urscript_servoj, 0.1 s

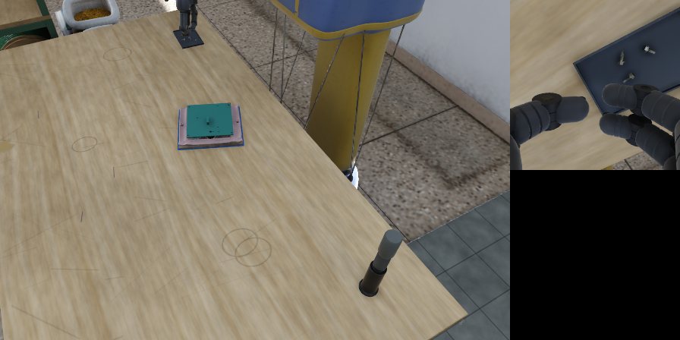R joints 107 73 -137 141 -66 -20 -83, 398 -398 826, 0 1 -100, -58 -82 -1, 10, tips 0 -17 158, 15 16 160, -15 15 160. Torso joints 723. Base. Camera 895 1080 1696, -32 -58 -75, -88 48 1
servoj([1.8695, 1.2681, -2.3885, 2.4596, -1.1448, -0.3458, -1.4458])
rq_move(238)
set_thumb([0.000, -0.017, 0.158])
set_index([0.015, 0.016, 0.160])
set_middle([-0.015, 0.015, 0.160])
set_torso([0.723])
set_base([0.000, 0.000, 0.0000])

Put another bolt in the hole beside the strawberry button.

servoj([1.8612, 1.3604, -2.3878, 2.4469, -1.1694, -0.3688, -1.6413])
set_index([0.015, 0.015, 0.160])
set_torso([0.717])
set_base([0.000, 0.000, -0.0002])
